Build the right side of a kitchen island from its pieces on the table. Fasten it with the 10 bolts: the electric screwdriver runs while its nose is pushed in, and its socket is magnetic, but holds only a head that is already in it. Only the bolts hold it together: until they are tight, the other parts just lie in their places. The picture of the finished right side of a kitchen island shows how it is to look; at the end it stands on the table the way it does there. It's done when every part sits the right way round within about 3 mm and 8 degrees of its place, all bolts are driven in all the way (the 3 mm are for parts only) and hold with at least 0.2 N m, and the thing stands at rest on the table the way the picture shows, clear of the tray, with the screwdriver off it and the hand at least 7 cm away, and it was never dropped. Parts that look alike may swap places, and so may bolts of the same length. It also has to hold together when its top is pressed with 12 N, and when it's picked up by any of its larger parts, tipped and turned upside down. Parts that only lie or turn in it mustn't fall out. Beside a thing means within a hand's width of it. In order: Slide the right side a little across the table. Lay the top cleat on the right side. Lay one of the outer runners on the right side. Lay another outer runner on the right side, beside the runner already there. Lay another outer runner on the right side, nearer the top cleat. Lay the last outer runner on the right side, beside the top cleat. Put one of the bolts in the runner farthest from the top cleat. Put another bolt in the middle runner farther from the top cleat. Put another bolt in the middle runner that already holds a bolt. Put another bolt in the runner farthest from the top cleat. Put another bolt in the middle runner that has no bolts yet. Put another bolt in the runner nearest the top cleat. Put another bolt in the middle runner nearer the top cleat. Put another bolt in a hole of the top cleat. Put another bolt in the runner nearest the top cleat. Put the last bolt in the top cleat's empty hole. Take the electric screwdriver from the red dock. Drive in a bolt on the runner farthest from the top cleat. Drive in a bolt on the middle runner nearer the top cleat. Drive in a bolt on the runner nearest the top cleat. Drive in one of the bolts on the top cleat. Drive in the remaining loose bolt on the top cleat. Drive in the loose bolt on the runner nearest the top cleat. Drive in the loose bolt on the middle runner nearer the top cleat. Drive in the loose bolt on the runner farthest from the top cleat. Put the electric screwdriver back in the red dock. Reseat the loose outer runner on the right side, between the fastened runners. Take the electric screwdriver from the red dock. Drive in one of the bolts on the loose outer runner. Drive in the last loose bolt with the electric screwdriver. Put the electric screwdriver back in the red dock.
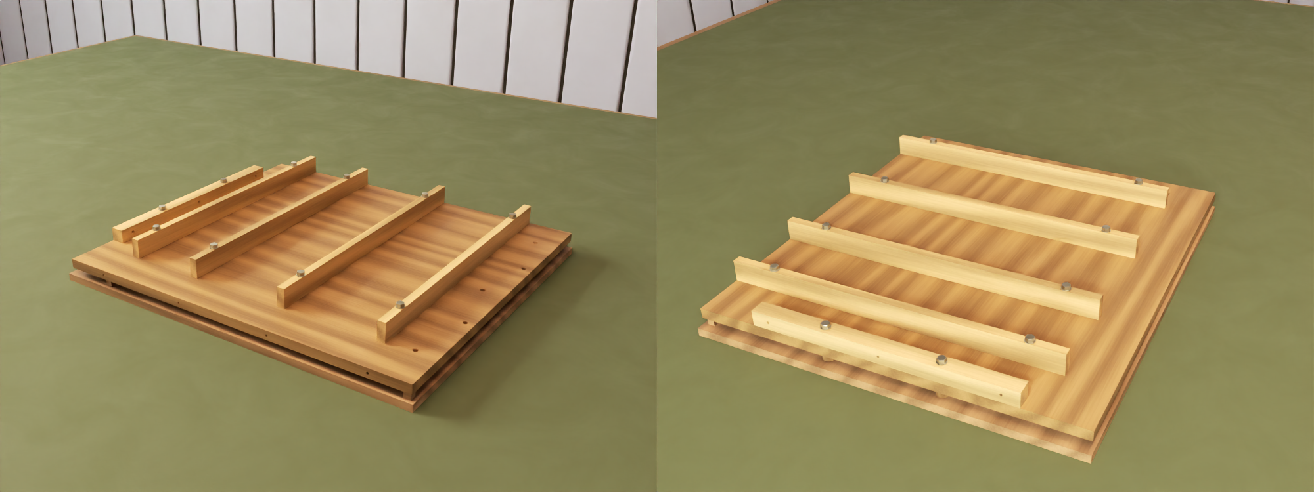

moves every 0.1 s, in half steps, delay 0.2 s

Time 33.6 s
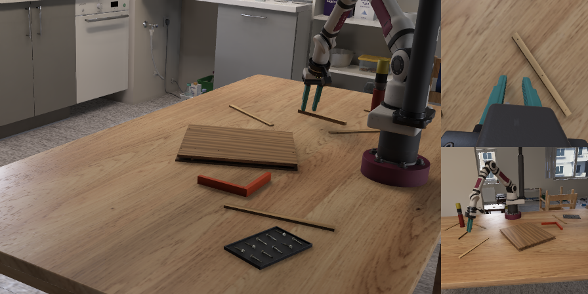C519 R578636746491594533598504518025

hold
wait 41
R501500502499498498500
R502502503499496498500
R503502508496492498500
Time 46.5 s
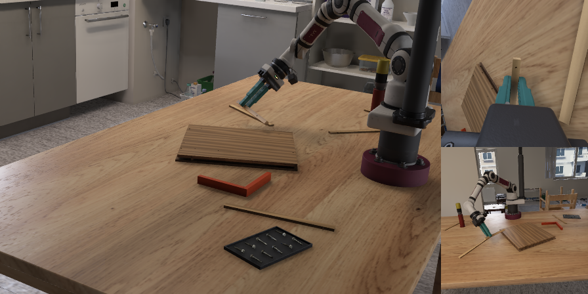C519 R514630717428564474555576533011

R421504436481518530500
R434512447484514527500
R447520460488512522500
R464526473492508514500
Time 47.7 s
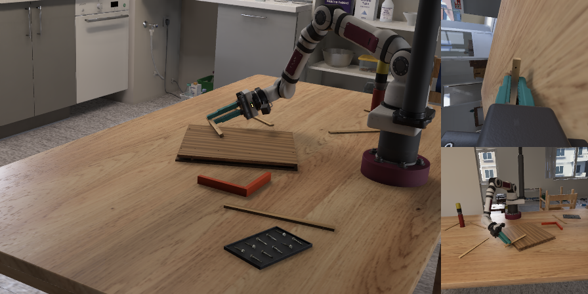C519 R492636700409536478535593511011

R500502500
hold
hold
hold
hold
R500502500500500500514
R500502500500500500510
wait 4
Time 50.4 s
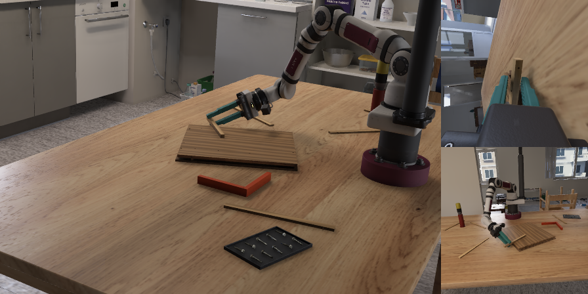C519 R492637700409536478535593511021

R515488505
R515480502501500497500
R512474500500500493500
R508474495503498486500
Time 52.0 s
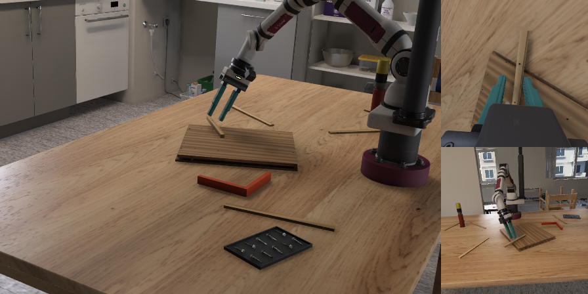C519 R499633691462592488588540526028

R504500491514502458500
R504496495514502465500
R505496497510502478500
R503498498506502487500
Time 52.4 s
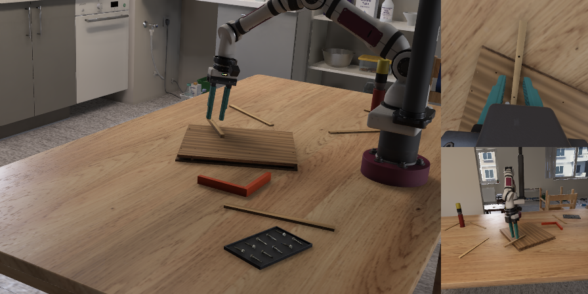C519 R501633689490599497596510527028

hold
hold
hold
hold
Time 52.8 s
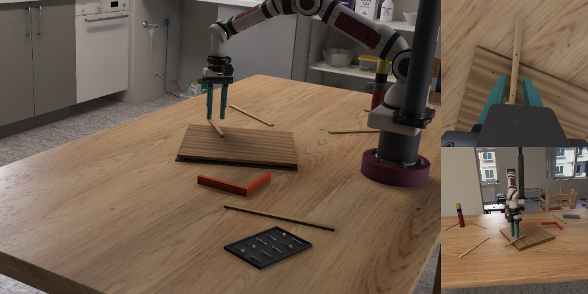C519 R502632689496600500596504526028

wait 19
R500504500
R500510500
R499520498
R501526497
R502526499
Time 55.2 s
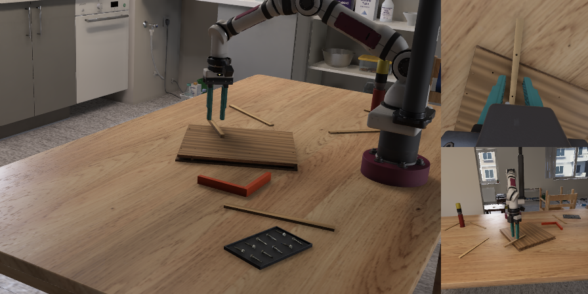C519 R501634689496600500596504526028

R500520500
R500512500
hold
hold
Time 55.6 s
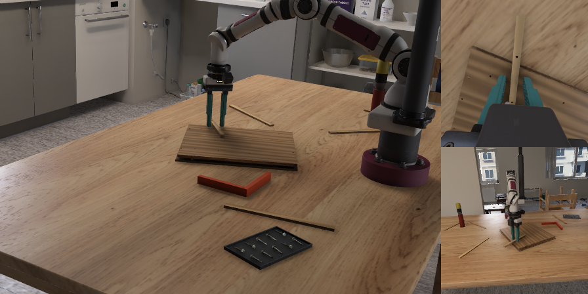C519 R502639689496600500596504526028

hold
hold
R500500500500500500472
hold
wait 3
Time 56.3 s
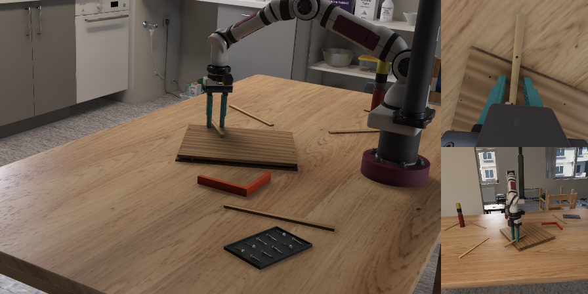C519 R502639689496600500596504526021

hold
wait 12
R499496498
R494492494500502500500
R485488483500506500500
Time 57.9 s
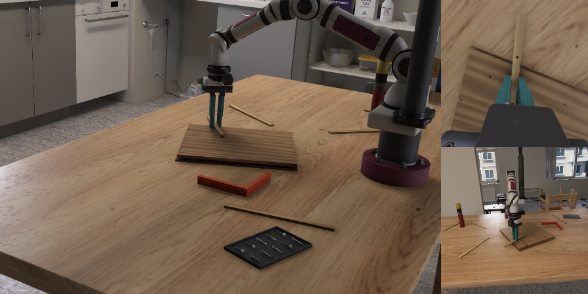C519 R502639688496600500596504526010

R476488468500510500500
R462488450500514500500
R451492436498520501500
R444494424498524501500
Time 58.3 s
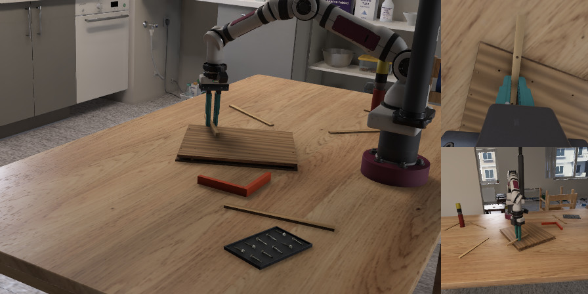C519 R497636682496600500598504520010

R442496421498524501500
R449500428499520503500
R459506441499518503500
R470508460498512501500
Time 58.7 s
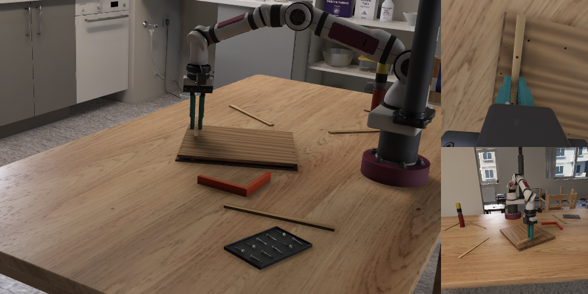C519 R486635667496600501600504504010

R482508476498508501500
R491506489
R495504496
hold
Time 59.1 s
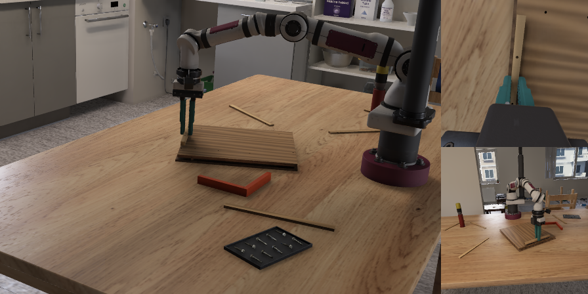C519 R482637660496600500600504497010

R500502500
hold
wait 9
R503500501
hold
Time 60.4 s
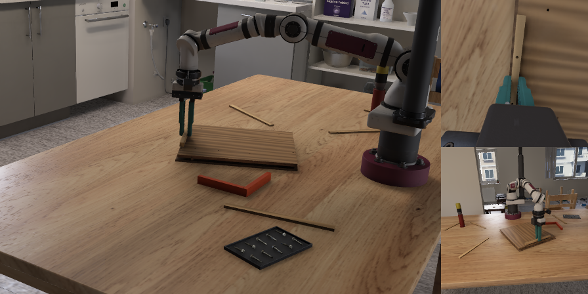C519 R482637660496600500600504497010

hold
hold
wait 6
R497500499
hold
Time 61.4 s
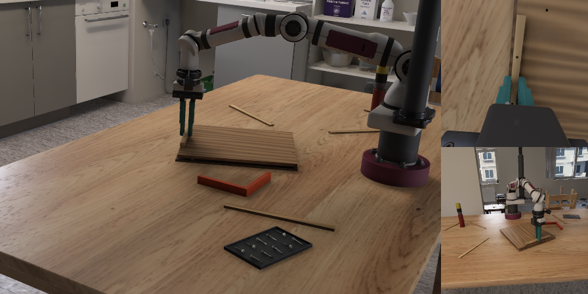C519 R482637660496600500600504497010

hold
hold
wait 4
R503502501
R503504501
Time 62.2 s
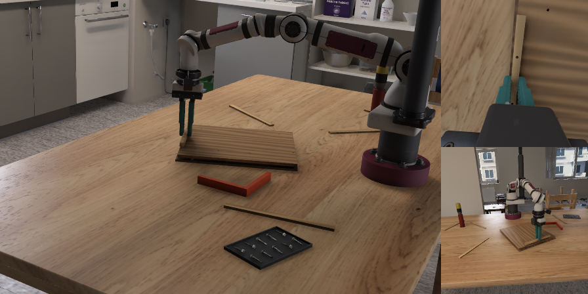C519 R482637660496600500600504497010

R501508502
R500508500
R500506500
R500504500500500500500
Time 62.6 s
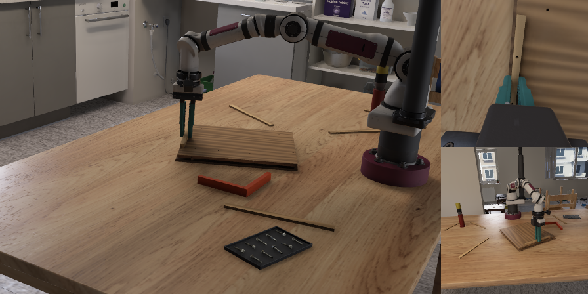C519 R482639660496600501600504497010

R500502500
hold
hold
hold
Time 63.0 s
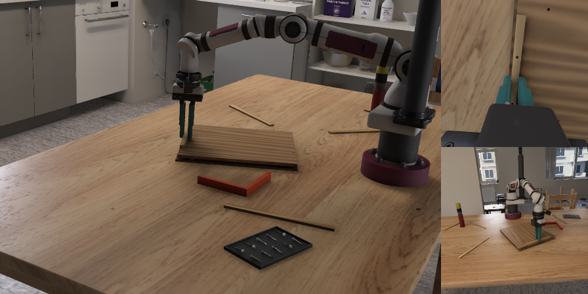C519 R482639660495600501600505497010

R500500500500500500514
R500500500500500500512
hold
hold
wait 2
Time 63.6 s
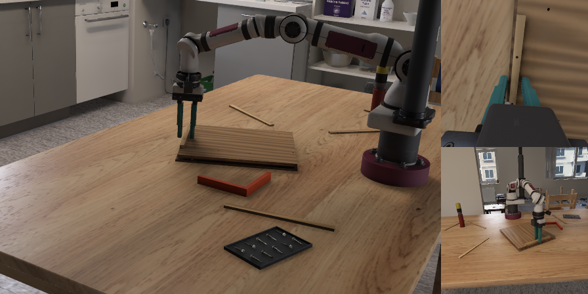C519 R482639660495600501600505497022

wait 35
R500498500
R500494500
R500486500
R500478500
R503472505
R507472512502502499500
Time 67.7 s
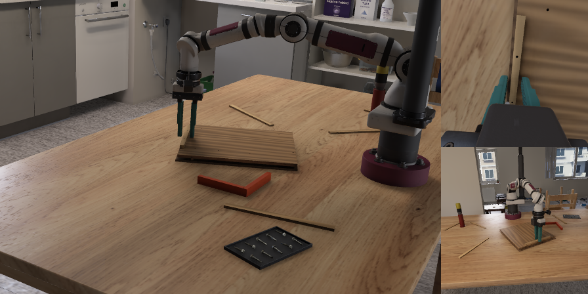C519 R482637660495600501600505497022

R519476526505504497500
R529482543508506495500
R543490562512508493500
R556496578515510491508
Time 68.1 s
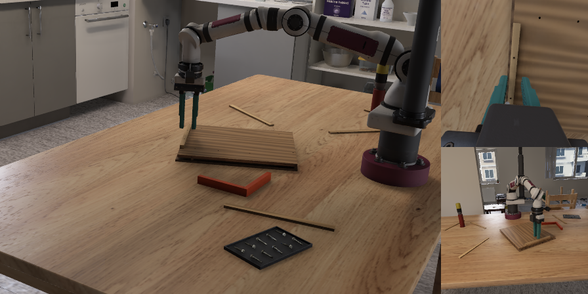C519 R484632664496600503600504495022

R564498588517512489500
R569500592518512491500
R570502591518512491500
R572502590519512488500
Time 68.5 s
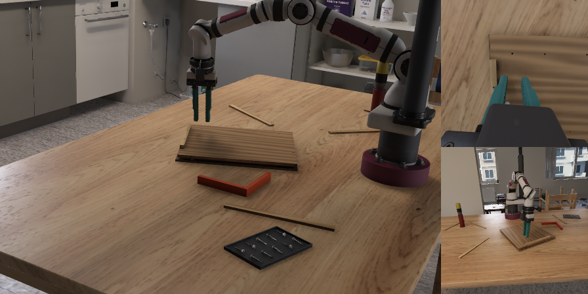C519 R496631681503599513599499488030

R572500590519512488500
R574500588519512488500
R574500588520512490500
R575500587520512490500
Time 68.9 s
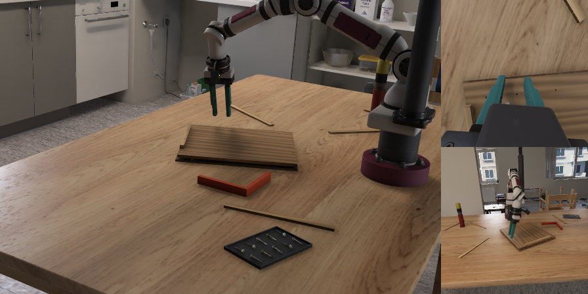C519 R511631700510596525598495479030

R576498585520512490500
R575498583520512490500
R568500575517512489500
R558500563515510491500
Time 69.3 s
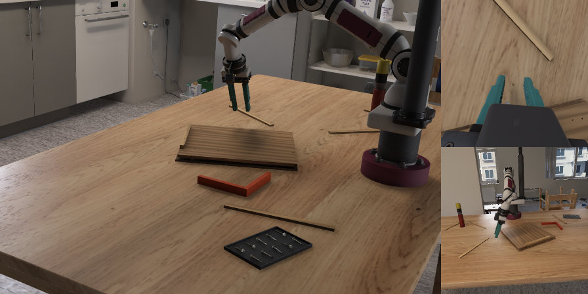C519 R527630718519592536595492470030

R543498546512508493500
R530500529
R517500516505502497500
hold
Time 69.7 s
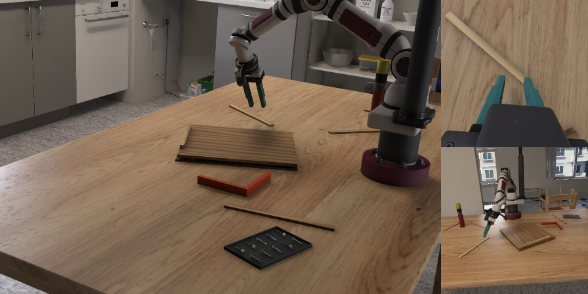C519 R538630730526587542592490463030

hold
hold
hold
hold
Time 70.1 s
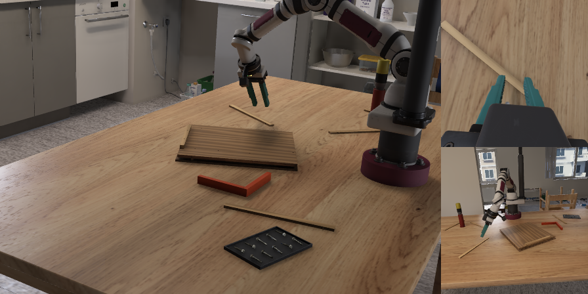C519 R540629731527586543592490463030

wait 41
R500500500498498501500
R500502500497496502500
R501504502494490501500
R501506502488480500500
R500510500482470502500
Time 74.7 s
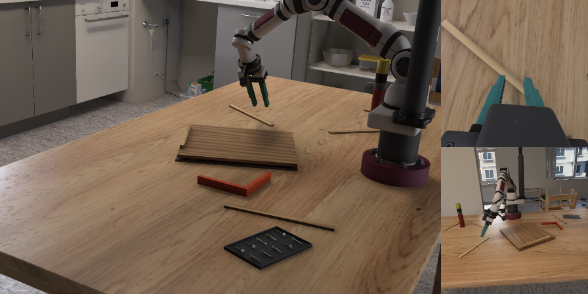C519 R539630731525587543593490465030

R501514502476462503500
R501516502472456504500
R502514503470452505500
R502514503471450506500
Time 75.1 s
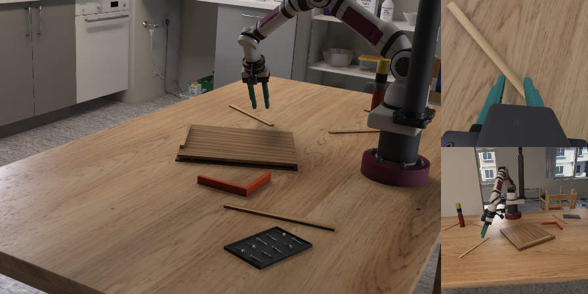C519 R539633732515593535599488488030

R502514503471450506500
R501514502473452505500
R503514501473456505500
R503516501475460506500
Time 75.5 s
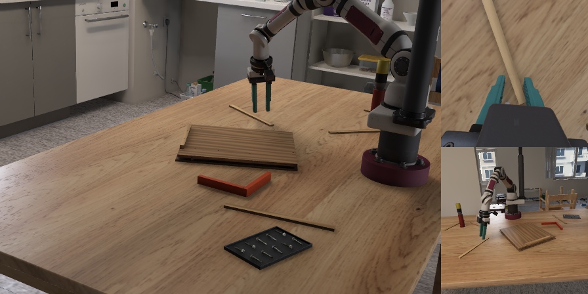C519 R538636732503598517596493525030

R501518502482466504500
R500522500486474504500
R502524499492486503500
R500522500497494502500
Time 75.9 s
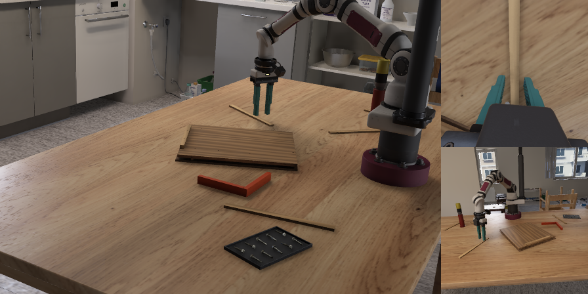C519 R538640731497600501586502551030

R500516500
R500510500500498500500
hold
hold
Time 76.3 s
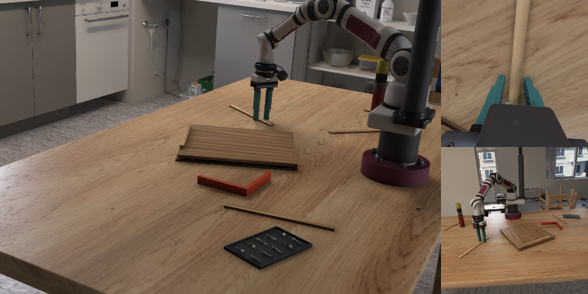C519 R538644731496600498584505554030

hold
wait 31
R500500500500500500470
hold
hold
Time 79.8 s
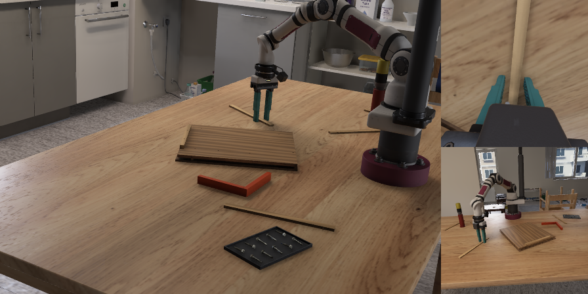C519 R538644731496600498583505555026

hold
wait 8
R500496500
R500490500
R502486496497500502500
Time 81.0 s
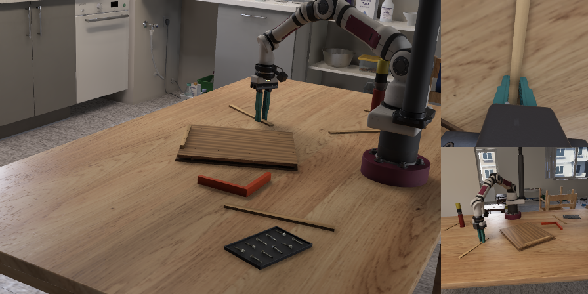C519 R538644731496600498583505555015

R506482487493498507500
R512480474487496513500
R521484459477492519500
R531490443467490527500
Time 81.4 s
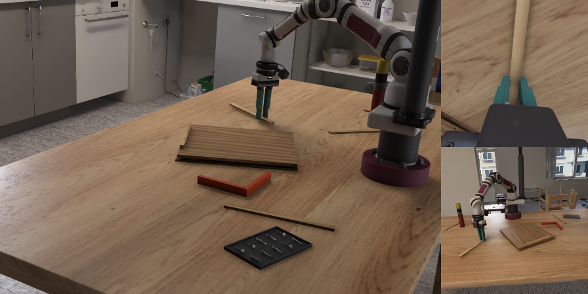C519 R538641729492600495583509556015

R537492430463488535500
R538494425461488540500
R539494422458486542500
R538490420456486544500
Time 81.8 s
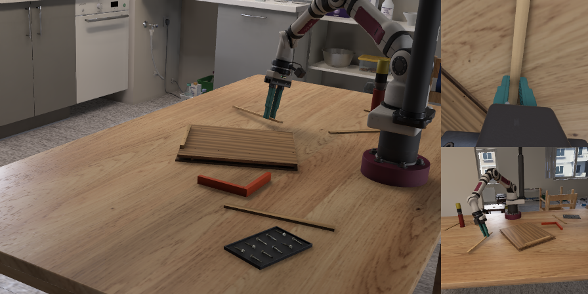C519 R544639716473593473574538556015

R538488420456486546500
R539486419457486548500
R540486421458486547500
R540486424459486544500
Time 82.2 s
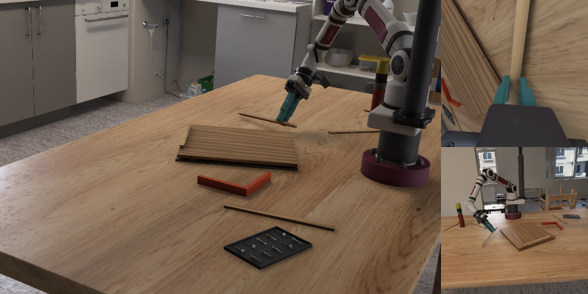C519 R550637699451568446551573546015

R541486430460486541500
R537490442465488538500
R529498456472492531500
R519508470480496522500
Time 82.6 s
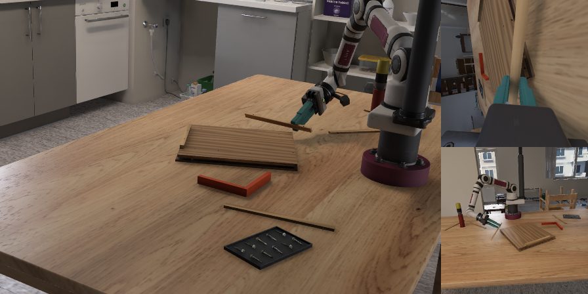C519 R558632683441534427522594526015

R510514482489498512500
R505516490
R502516496500498500500
R500512500
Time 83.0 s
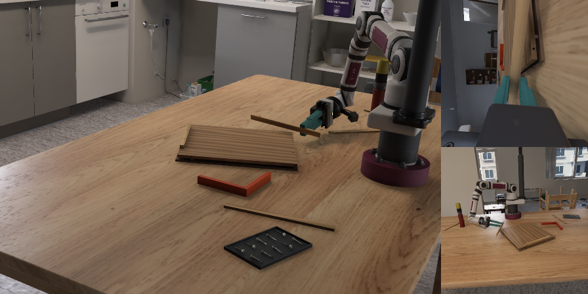C519 R561633677439516422508599515015

R500506500
R500504500
hold
hold
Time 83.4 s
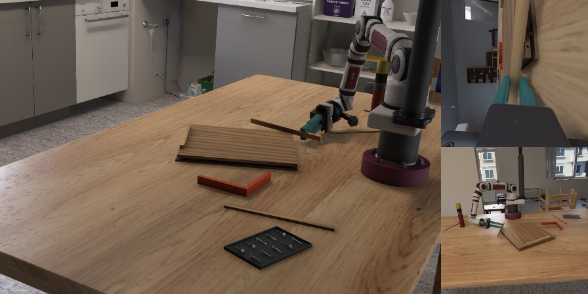C519 R561635676440516422507599515015

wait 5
R500502500499500498515
R500502500499500498510
hold
hold
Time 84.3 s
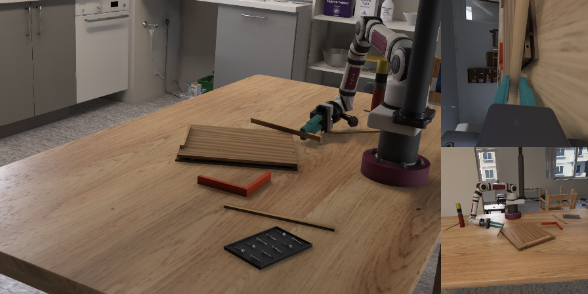C519 R561635676440516422507599514022

hold
hold
hold
hold
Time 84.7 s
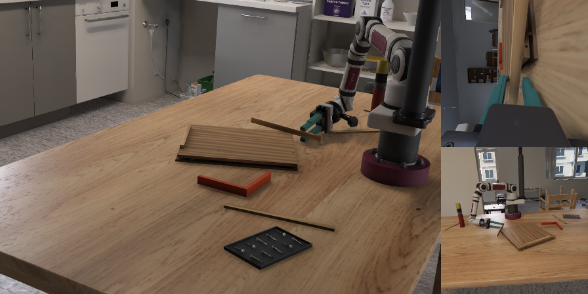C519 R561635676440516422508599514025

hold
hold
hold
hold
